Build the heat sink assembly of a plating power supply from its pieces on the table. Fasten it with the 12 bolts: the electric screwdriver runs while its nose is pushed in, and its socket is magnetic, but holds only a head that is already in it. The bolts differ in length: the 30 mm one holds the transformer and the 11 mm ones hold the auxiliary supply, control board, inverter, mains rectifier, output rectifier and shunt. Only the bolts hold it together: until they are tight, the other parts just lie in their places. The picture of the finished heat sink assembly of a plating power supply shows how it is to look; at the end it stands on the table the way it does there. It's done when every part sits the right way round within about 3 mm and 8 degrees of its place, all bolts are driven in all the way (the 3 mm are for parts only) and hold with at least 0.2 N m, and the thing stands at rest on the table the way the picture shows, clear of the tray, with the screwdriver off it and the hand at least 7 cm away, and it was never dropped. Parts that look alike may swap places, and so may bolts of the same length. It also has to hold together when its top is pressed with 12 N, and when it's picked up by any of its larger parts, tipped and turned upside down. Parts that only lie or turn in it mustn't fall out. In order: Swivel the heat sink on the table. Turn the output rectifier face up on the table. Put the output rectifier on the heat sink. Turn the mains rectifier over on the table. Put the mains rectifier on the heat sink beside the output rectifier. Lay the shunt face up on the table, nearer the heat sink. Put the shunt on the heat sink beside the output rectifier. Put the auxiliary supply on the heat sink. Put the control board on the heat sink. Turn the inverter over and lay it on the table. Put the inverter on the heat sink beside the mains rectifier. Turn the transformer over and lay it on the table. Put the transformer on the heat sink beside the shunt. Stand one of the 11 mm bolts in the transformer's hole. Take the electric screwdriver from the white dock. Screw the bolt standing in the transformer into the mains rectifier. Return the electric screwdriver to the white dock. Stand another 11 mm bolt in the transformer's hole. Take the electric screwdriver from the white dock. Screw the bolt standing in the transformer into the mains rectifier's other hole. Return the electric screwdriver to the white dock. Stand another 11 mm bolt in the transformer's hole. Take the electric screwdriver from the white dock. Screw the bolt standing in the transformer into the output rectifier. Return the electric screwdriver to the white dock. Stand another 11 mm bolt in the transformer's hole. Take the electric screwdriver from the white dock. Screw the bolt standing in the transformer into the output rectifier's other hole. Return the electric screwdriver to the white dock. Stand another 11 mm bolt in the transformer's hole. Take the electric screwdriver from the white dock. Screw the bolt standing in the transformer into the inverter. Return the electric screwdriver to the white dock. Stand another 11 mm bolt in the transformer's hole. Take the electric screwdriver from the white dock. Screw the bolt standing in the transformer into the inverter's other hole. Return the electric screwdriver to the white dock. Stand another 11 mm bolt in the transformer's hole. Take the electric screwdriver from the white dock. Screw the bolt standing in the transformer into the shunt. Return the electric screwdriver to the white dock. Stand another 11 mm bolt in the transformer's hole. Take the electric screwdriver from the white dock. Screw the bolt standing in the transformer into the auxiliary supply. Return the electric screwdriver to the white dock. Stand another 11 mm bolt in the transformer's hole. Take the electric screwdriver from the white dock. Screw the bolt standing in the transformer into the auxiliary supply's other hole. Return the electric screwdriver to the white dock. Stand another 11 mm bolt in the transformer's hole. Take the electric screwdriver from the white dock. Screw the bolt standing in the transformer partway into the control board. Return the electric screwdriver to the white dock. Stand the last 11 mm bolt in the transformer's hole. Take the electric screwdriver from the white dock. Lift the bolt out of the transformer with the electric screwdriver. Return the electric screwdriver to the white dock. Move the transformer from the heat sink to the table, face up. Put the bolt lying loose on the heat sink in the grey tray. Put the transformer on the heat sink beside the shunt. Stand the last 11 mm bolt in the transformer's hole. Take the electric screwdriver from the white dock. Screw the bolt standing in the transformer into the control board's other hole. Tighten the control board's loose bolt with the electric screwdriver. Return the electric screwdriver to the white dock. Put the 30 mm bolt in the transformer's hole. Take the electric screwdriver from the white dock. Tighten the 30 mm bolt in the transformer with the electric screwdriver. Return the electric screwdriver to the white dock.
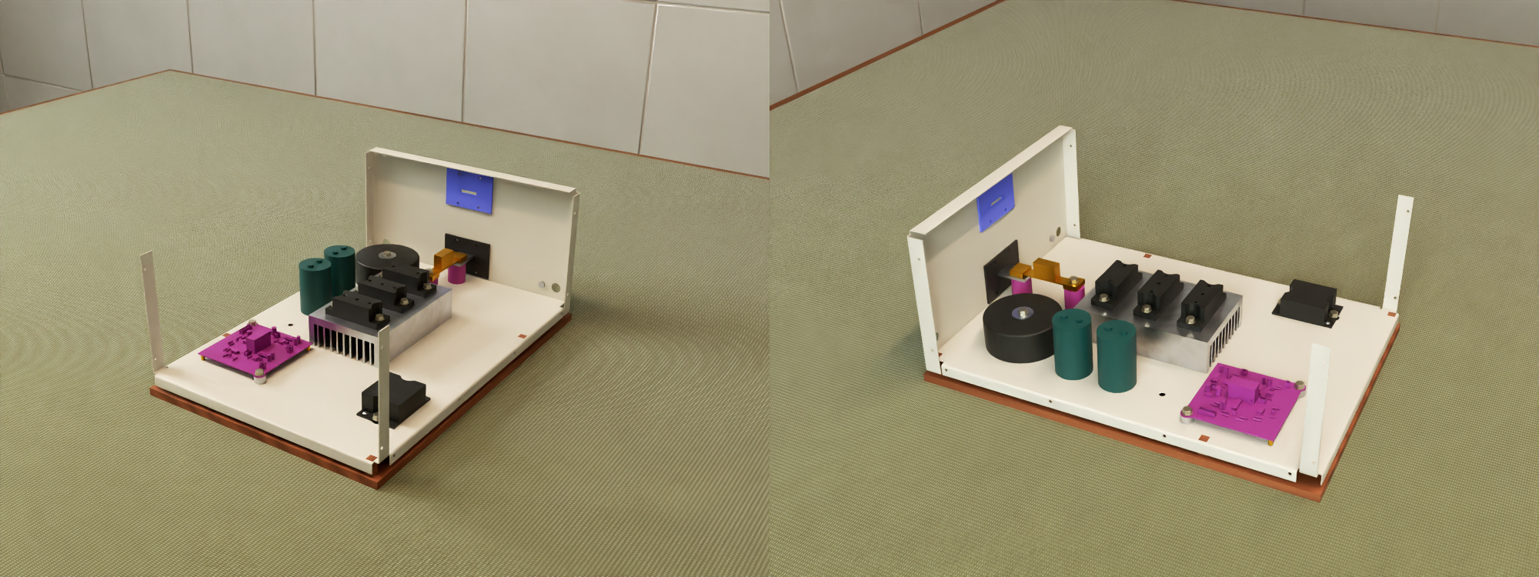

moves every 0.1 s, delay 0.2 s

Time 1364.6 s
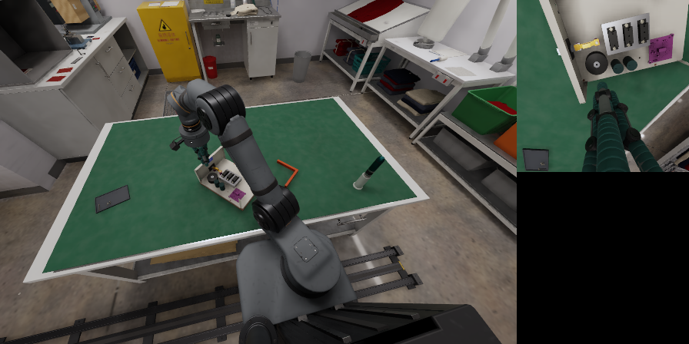C553 R442650379500600499600500494009e481557340

hold
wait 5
R500501500
R500505500
R500511500502500499500
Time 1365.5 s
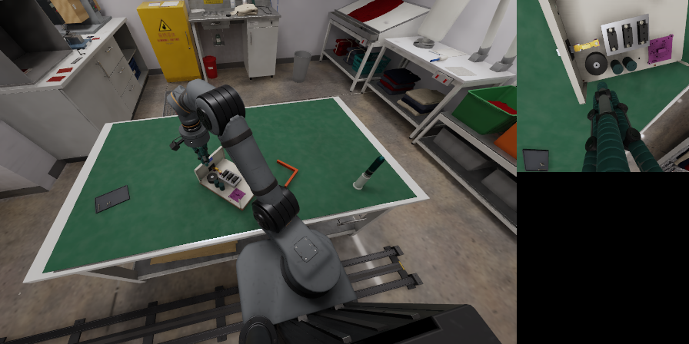C553 R442650379500600499600500494009e481557339

R500519501507500495500
R500523502512500491500
R500524502519500487500
R501523503526500483500
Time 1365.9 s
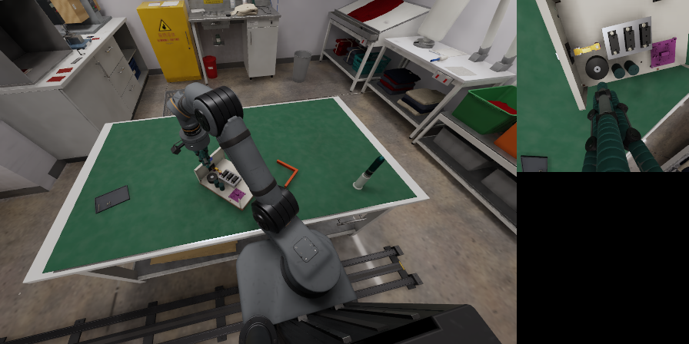C553 R442655380503600504600497494009e478558338

R500521502530500481500
R498518502531499480500
R498515503530499481500
R499512503527499484500
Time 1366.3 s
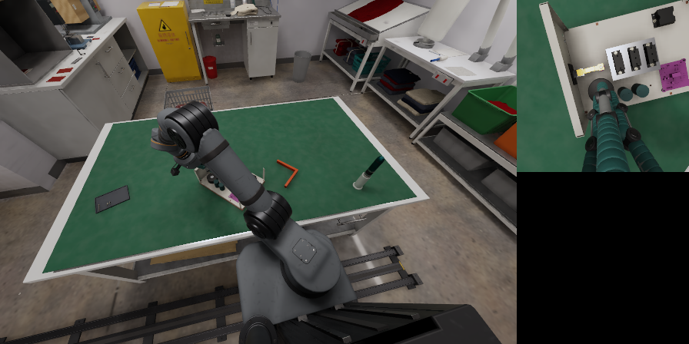C553 R443665381526589537596476489009e463563329

R499508502520499488500
R499504501513500492500
R500502501507500496500
hold
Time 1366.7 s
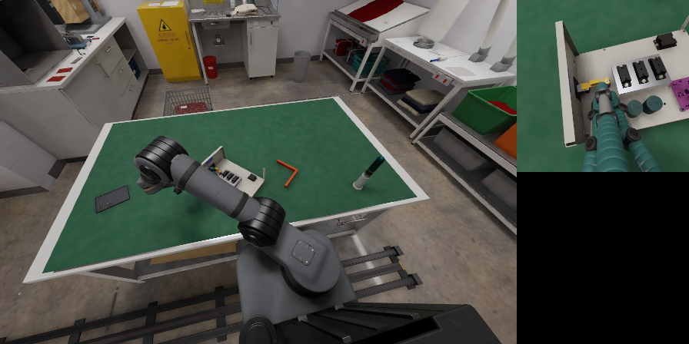C553 R443671382544561566589460478009e445579320

hold
hold
hold
hold
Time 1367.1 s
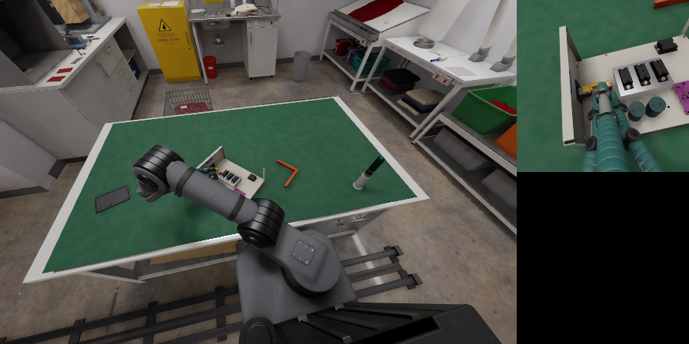C553 R443671382546556569587458475009e442583318

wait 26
R500501500501500500500
R500502500502500499500
R498503499504500498500
R497503498505500497500
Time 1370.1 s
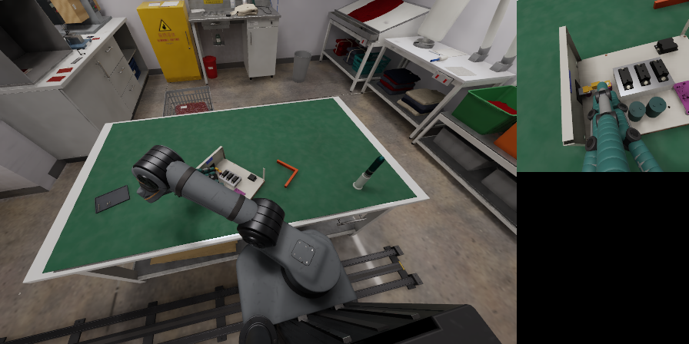C553 R443672382546555570587458475009e442583318

R498503498506500497500
R499503499506500497500
R499504499506500497500
R499504499506500497500
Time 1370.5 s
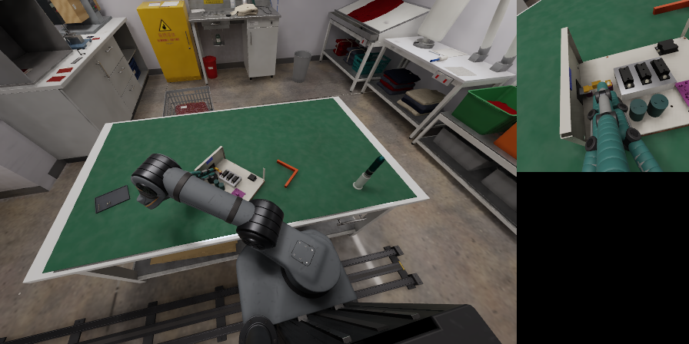C553 R442673382549547573586457471009e439589317

R499504498505500497500
R498504498505500497500
R498504499505499498500
R499504499504499498500
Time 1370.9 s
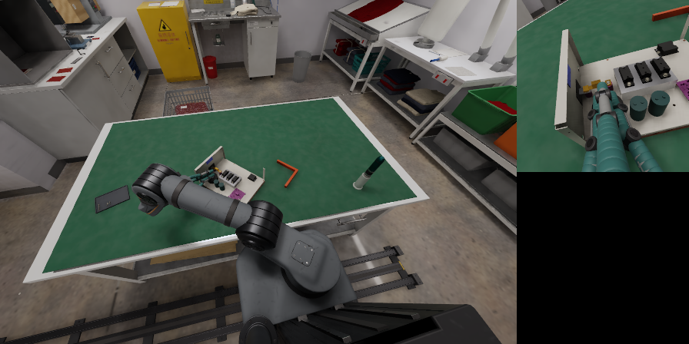C553 R442675381551539577583456467009e436596315

R500503500
R500503500
hold
R500501500
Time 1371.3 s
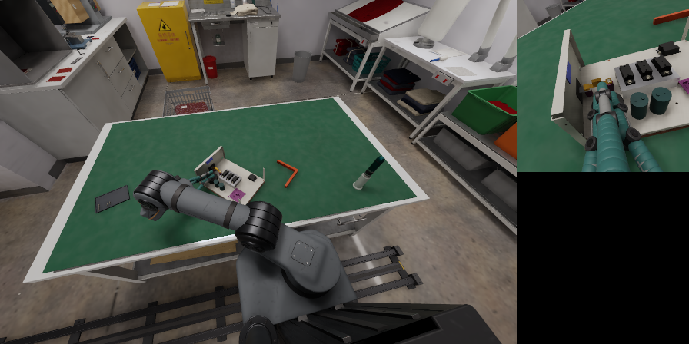C553 R441676381551534579583455466009e434601313

R500501500
R500502500
hold
hold
R500501500
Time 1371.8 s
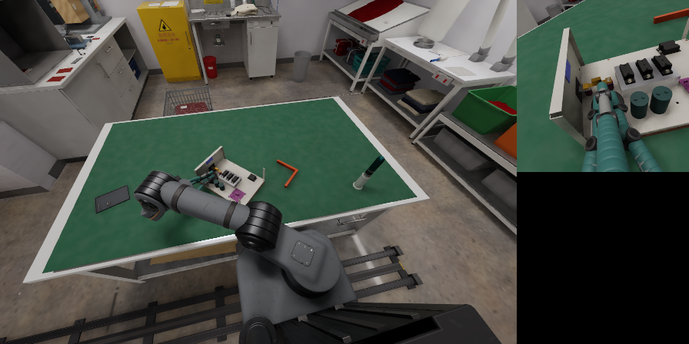C553 R441677381551534579583455466009e434602313

hold
R500501500
R500501500
R500501500
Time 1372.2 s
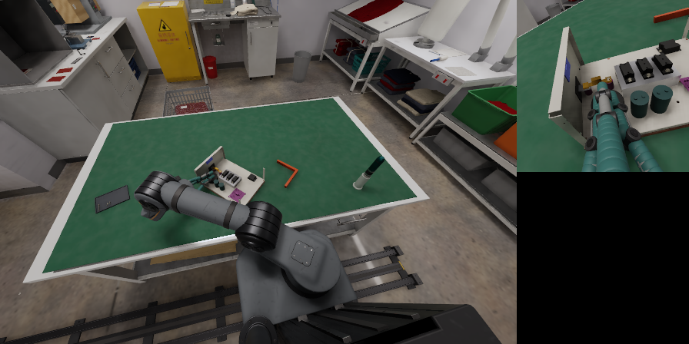C553 R441677381551534579583455466009e434602313

R500501500
hold
hold
hold
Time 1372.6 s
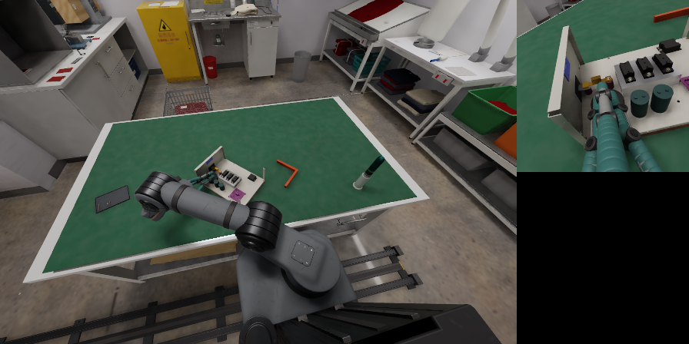C553 R441678381551534579583455466009e434603313

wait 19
R500500500500501500505
hold
hold
hold
hold
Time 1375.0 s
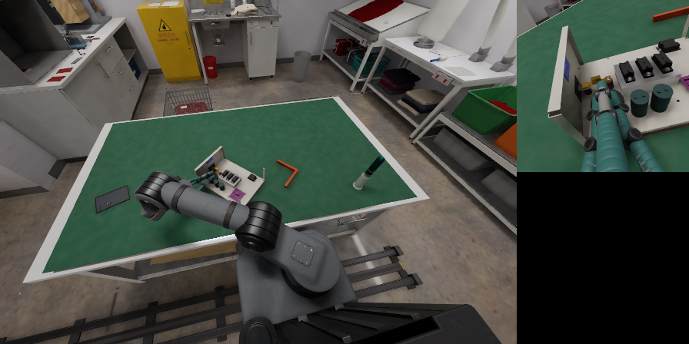C553 R441678381552534578582455465014e434603313

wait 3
R500499499
R500498498
R499496498500500500506
R498491497
R497485496
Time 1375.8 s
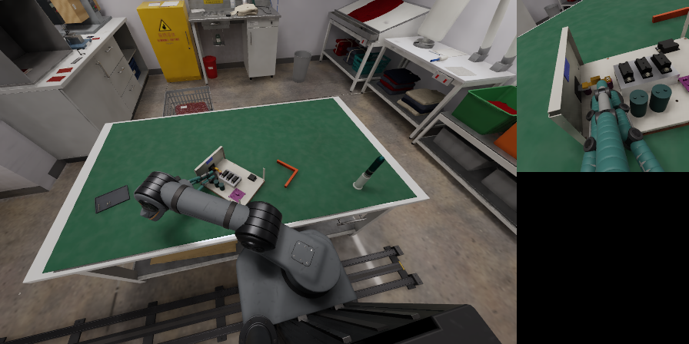C553 R441677381552534579582455465014e434603313

R501478496498500501500
R506472496497500502540
R514467498495500503540
R521463498493500504536
